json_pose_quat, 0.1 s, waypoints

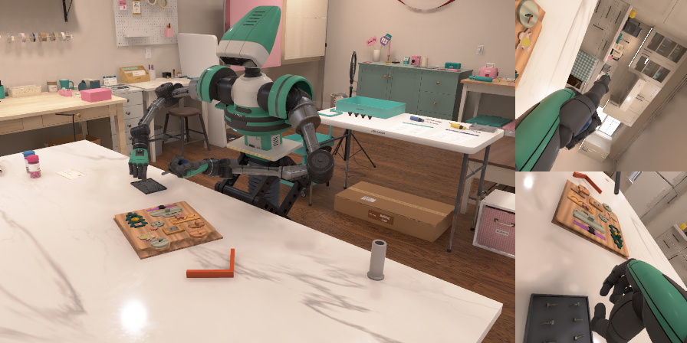R 442 -230 45, 10 10 -99, 60 79 14, 4, tips 17 33 106, 18 61 108, 6 43 74, -10 40 66, -22 39 60. L 550 107 271, 54 -41 73, -83 -13 55, 0, tips 66 -95 79, 21 -40 77, 5 -39 76, -11 -35 72, -29 -43 74. Base. Camera 1405 1267 713, -70 -63 -34, -68 74 2
{"right": {"position": [0.442, -0.230, 0.045], "rotation": [0.031, 0.321, 0.945, 0.062], "gripper": 0.004, "thumb": [0.017, 0.033, 0.106], "index": [0.018, 0.061, 0.108], "middle": [0.006, 0.043, 0.074], "ring": [-0.010, 0.040, 0.066], "little": [-0.022, 0.039, 0.060]}, "left": {"position": [0.550, 0.107, 0.271], "rotation": [0.659, 0.364, 0.050, 0.656], "gripper": 0.000, "thumb": [0.066, -0.095, 0.079], "index": [0.021, -0.040, 0.077], "middle": [0.005, -0.039, 0.076], "ring": [-0.011, -0.035, 0.072], "little": [-0.029, -0.043, 0.074]}, "base": [0.000, 0.000, 0.000]}

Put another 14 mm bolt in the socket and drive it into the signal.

{"right": {"position": [0.396, -0.256, 0.035], "rotation": [0.009, 0.258, 0.966, 0.034], "gripper": 0.002, "index": [0.017, 0.061, 0.108], "middle": [0.006, 0.044, 0.074], "ring": [-0.010, 0.041, 0.066], "little": [-0.021, 0.039, 0.059]}, "left": {"position": [0.550, 0.107, 0.272], "rotation": [0.658, 0.366, 0.050, 0.656], "thumb": [0.064, -0.095, 0.080], "index": [0.022, -0.041, 0.072], "middle": [0.005, -0.041, 0.071], "ring": [-0.011, -0.036, 0.067], "little": [-0.029, -0.043, 0.072]}}
